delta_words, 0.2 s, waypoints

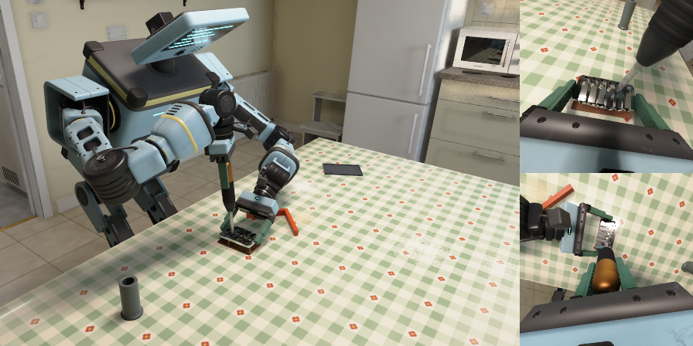R -75 480 1002, 11 99 -6, -10 -5 -99, 34. L -36 636 994, -46 51 -73, -84 0 54, 104. Base. Camera 1429, 1 41 91, 100 -3 0

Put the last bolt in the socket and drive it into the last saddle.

R left 4 up 2 away 2 tipnear 1 close 34 L left 1 tipaway 0 close 5 B500500500
